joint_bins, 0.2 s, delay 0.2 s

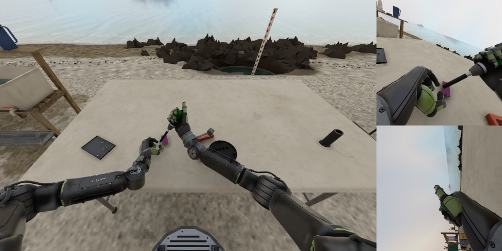R joints 40 11 -65 73 67 34 103, 573 86 215, 18 68 71, 97 0 -24, 0, tips 65 95 80, 22 45 80, 5 36 70, -11 33 67, -29 47 75. L joints 42 49 -84 114 -28 -64 160, 511 144 41, 65 -56 -52, -71 -69 -15, 6, tips 18 -32 106, 18 -62 108, 7 -43 74, -10 -40 66, -21 -40 59. Torso joints 371. Base. Head 0 45. Camera 104 2 582, 71 0 -71, 0 -100 0

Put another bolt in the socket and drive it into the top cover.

131 133 134 138 137 118 121 0 128 128 128 128 128 128 128 128 128 128 128 128 128 128 128 129 129 128 130 129 127 127 17 128 128 128 128 128 128 128 128 128 128 128 128 128 128 128 128 128 128 128 128 128
